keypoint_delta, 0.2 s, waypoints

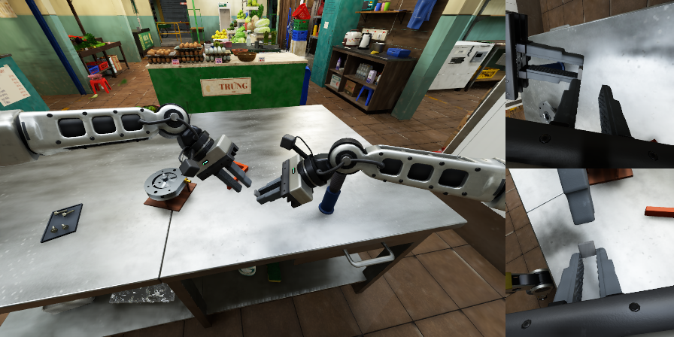R 26 344 306, -73 67 12, 16 0 99, 17. L -27 320 320, 66 75 -10, -73 66 15, 24. Base. Head 0 40. Camera 484, 0 64 77, 100 0 0

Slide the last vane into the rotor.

R495510504495494509494495499 L500500500 B500500500
